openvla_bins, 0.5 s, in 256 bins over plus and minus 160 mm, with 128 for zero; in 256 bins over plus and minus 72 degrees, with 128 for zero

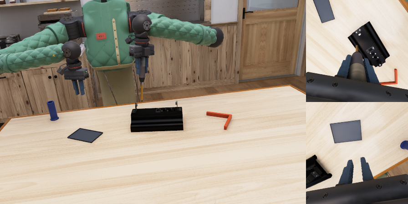R -363 -48 1280, 8 92 39, -95 -5 32, 20. L -53 -146 1209, -2 94 35, 79 -20 58, 31. Base. Camera 635, -8 -92 -39

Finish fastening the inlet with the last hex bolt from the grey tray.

128 128 128 128 128 128 46 176 153 142 133 140 125 48 128 128 128
